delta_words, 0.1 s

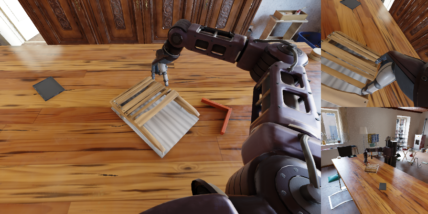R -5 395 434, 3 95 -32, -62 27 74, 53, tips 13 -5 105, 12 84 105, 5 36 62, -8 34 56, -18 32 50. Base. Head -24 53. Camera 506, 0 80 60, 100 0 0

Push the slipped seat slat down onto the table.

R left 2 down 7 near 3 tipaway 0 close 1t500500500i500500500m500500501r500500501l500500501 B500500500
